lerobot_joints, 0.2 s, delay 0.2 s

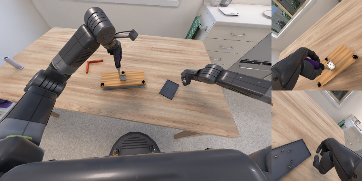R joints 77 75 -90 116 44 -55 63, 471 -353 57, 0 1 -100, 99 -12 0, 1, tips 17 36 106, 18 59 108, 7 44 74, -10 40 66, -21 39 60. L joints 75 21 -53 104 45 -107 53, 518 65 220, -7 4 -100, -99 10 7, 22, tips 15 -26 124, 24 -61 125, 7 -65 125, -11 -43 57, -22 -41 51. Torso joints 243. Base. Head -3 53. Camera 108 -6 557, 53 -3 -85, -6 -100 0
{"right_j1.pos": 76.5, "right_j2.pos": 75.2, "right_j3.pos": -89.5, "right_j4.pos": 115.7, "right_j5.pos": 44.3, "right_j6.pos": -55.2, "right_j7.pos": 63.5, "right_grip.pos": 1, "right_thumb_x.pos": 17.1, "right_thumb_y.pos": 35.6, "right_thumb_z.pos": 106.0, "right_index_x.pos": 18.2, "right_index_y.pos": 58.7, "right_index_z.pos": 107.8, "right_middle_x.pos": 6.5, "right_middle_y.pos": 43.7, "right_middle_z.pos": 74.3, "right_ring_x.pos": -9.9, "right_ring_y.pos": 40.2, "right_ring_z.pos": 66.1, "right_little_x.pos": -21.1, "right_little_y.pos": 38.7, "right_little_z.pos": 59.6, "left_j1.pos": 75.1, "left_j2.pos": 20.9, "left_j3.pos": -52.6, "left_j4.pos": 103.8, "left_j5.pos": 44.6, "left_j6.pos": -106.7, "left_j7.pos": 52.7, "left_grip.pos": 23, "left_thumb_x.pos": 14.9, "left_thumb_y.pos": -26.1, "left_thumb_z.pos": 123.7, "left_index_x.pos": 23.6, "left_index_y.pos": -60.7, "left_index_z.pos": 124.5, "left_middle_x.pos": 6.8, "left_middle_y.pos": -64.9, "left_middle_z.pos": 124.7, "left_ring_x.pos": -10.7, "left_ring_y.pos": -43.0, "left_ring_z.pos": 57.1, "left_little_x.pos": -21.7, "left_little_y.pos": -41.5, "left_little_z.pos": 51.0, "t1.pos": 242.8, "forward.pos": 0.0, "left.pos": 0.0, "turn_left.pos": 0.0, "pan.pos": -3.4, "tilt.pos": 52.8}

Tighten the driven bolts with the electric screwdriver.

{"right_j1.pos": 76.5, "right_j2.pos": 75.2, "right_j3.pos": -89.5, "right_j4.pos": 115.7, "right_j5.pos": 44.3, "right_j6.pos": -55.2, "right_j7.pos": 63.5, "right_grip.pos": 1, "right_thumb_x.pos": 17.2, "right_thumb_y.pos": 35.4, "right_thumb_z.pos": 106.1, "right_index_x.pos": 18.2, "right_index_y.pos": 58.6, "right_index_z.pos": 107.8, "right_middle_x.pos": 6.5, "right_middle_y.pos": 43.7, "right_middle_z.pos": 74.4, "right_ring_x.pos": -9.9, "right_ring_y.pos": 40.2, "right_ring_z.pos": 65.8, "right_little_x.pos": -21.0, "right_little_y.pos": 38.6, "right_little_z.pos": 59.6, "left_j1.pos": 75.2, "left_j2.pos": 20.9, "left_j3.pos": -52.5, "left_j4.pos": 103.7, "left_j5.pos": 44.6, "left_j6.pos": -106.8, "left_j7.pos": 52.7, "left_grip.pos": 7, "left_thumb_x.pos": 15.9, "left_thumb_y.pos": -48.1, "left_thumb_z.pos": 117.7, "left_index_x.pos": 21.9, "left_index_y.pos": -51.6, "left_index_z.pos": 121.4, "left_middle_x.pos": 6.3, "left_middle_y.pos": -53.0, "left_middle_z.pos": 119.7, "left_ring_x.pos": -10.4, "left_ring_y.pos": -42.8, "left_ring_z.pos": 56.2, "left_little_x.pos": -21.1, "left_little_y.pos": -40.7, "left_little_z.pos": 51.4, "t1.pos": 242.9, "forward.pos": 0.0, "left.pos": 0.0, "turn_left.pos": 0.0, "pan.pos": -3.4, "tilt.pos": 52.9}
